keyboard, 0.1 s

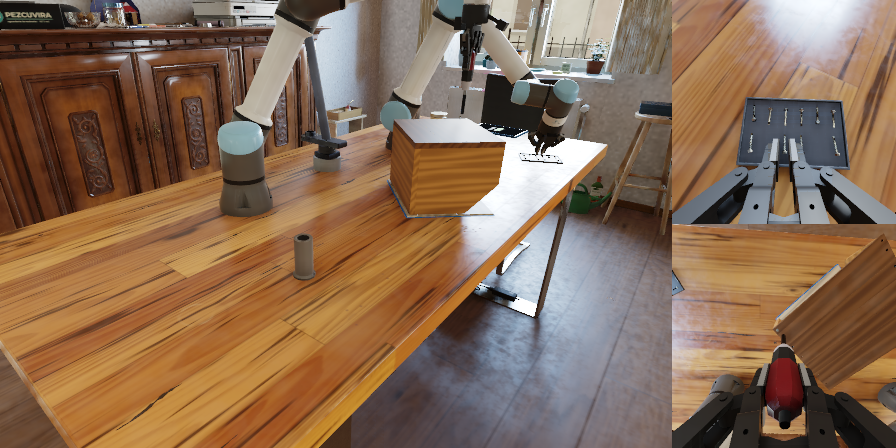R 396 111 1364, -1 100 0, -60 -1 -80, 30. L 777 437 1593, 11 84 53, 98 0 -20, 10. Camera 489, 0 43 90, 100 -1 0

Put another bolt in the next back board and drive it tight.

R> x10
